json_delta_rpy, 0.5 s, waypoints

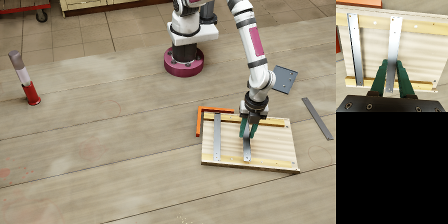R 456 79 808, 1 0 -100, 38 93 0, 22. Camera 1045 -352 1668, -65 18 -74, 26 97 0

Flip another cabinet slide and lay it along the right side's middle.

{"arm": {"position": {"x": -0.9, "y": 1.7, "z": -3.7}, "rotation": {"roll": 0.0, "pitch": 0.1, "yaw": 0.2}, "grip": 0.20}}
